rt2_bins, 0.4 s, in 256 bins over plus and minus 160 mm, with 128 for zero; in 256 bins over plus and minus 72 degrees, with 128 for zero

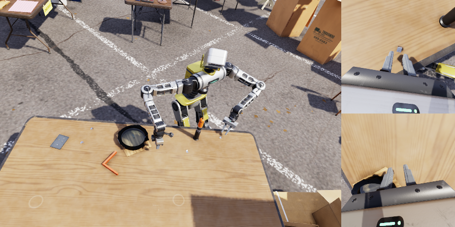R 226 -582 102, 0 0 -100, 92 -40 0, 29. L 383 -23 42, 16 -55 -82, -96 -29 0, 26. Base. Camera 894 -1170 1396, -49 48 -73, 60 79 12

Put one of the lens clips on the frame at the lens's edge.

0 172 188 128 128 128 187 181 128 128 128 128 128 128 196 128 128 128
